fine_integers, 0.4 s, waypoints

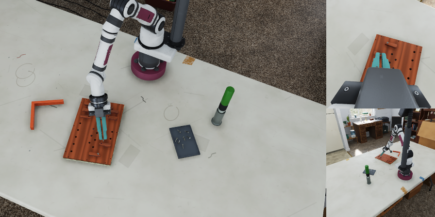R 472 1 67, 46 32 -83, 47 -88 -8, 6. Camera 1062 356 1255, -56 -13 -82, -37 92 11
47214,110,6742,-27400,-6429,-8017,612

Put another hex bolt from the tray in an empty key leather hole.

47489,-785,5413,-27436,-6900,-8474,13
